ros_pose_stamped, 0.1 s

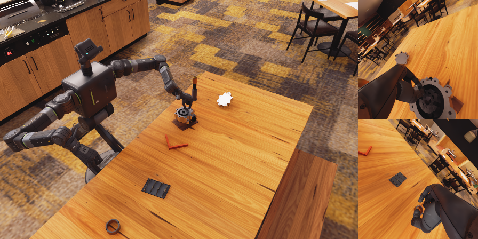R 429 -403 303, 0 0 -100, 94 34 0, 11, tips 17 29 107, 17 65 108, 6 44 74, -10 40 66, -21 39 60. L 498 389 139, 7 -2 -100, -65 -76 -3, 0, tips 15 -35 125, 16 -56 126, 6 -45 65, -10 -42 57, -21 -41 52. Base. Camera 1280 -868 1383, -42 61 -67, 84 55 -2
right_pose: {position: {x: 0.4289, y: -0.4031, z: 0.3031}, orientation: {x: 0.576, y: 0.817, z: -0.001, w: 0.001}}
right_gripper: {position: 0.0107}
right_thumb: {thumb_x: 0.0174, thumb_y: 0.0289, thumb_z: 0.1065}
right_index: {index_x: 0.0174, index_y: 0.0654, index_z: 0.1077}
right_middle: {middle_x: 0.0062, middle_y: 0.0437, middle_z: 0.0738}
right_ring: {ring_x: -0.0102, ring_y: 0.0403, ring_z: 0.0661}
right_little: {little_x: -0.0210, little_y: 0.0387, little_z: 0.0598}
left_pose: {position: {x: 0.4981, y: 0.3889, z: 0.1390}, orientation: {x: -0.938, y: 0.344, z: -0.036, w: 0.001}}
left_gripper: {position: 0.0001}
left_thumb: {thumb_x: 0.0151, thumb_y: -0.0354, thumb_z: 0.1246}
left_index: {index_x: 0.0160, index_y: -0.0560, index_z: 0.1257}
left_middle: {middle_x: 0.0062, middle_y: -0.0450, middle_z: 0.0647}
left_ring: {ring_x: -0.0105, ring_y: -0.0421, ring_z: 0.0574}
left_little: {little_x: -0.0213, little_y: -0.0412, little_z: 0.0524}
base: {forward: 0.0000, left: 0.0000, turn_left: 0.000}

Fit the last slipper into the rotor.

right_pose: {position: {x: 0.4289, y: -0.4028, z: 0.3031}, orientation: {x: 0.576, y: 0.817, z: -0.001, w: 0.001}}
right_gripper: {position: 0.0105}
right_index: {index_x: 0.0173, index_y: 0.0654, index_z: 0.1075}
right_middle: {middle_x: 0.0062, middle_y: 0.0439, middle_z: 0.0739}
right_little: {little_x: -0.0212, little_y: 0.0392, little_z: 0.0594}
left_pose: {position: {x: 0.4968, y: 0.3875, z: 0.1394}, orientation: {x: -0.950, y: 0.311, z: -0.036, w: 0.003}}
left_gripper: {position: 0.0000}
left_thumb: {thumb_x: 0.0157, thumb_y: -0.0432, thumb_z: 0.1223}
left_index: {index_x: 0.0176, index_y: -0.0478, index_z: 0.1234}
left_middle: {middle_x: 0.0062, middle_y: -0.0445, middle_z: 0.0645}
left_ring: {ring_x: -0.0106, ring_y: -0.0422, ring_z: 0.0571}
left_little: {little_x: -0.0209, little_y: -0.0413, little_z: 0.0525}
base: {forward: 0.0001, left: 0.0001, turn_left: 0.000}
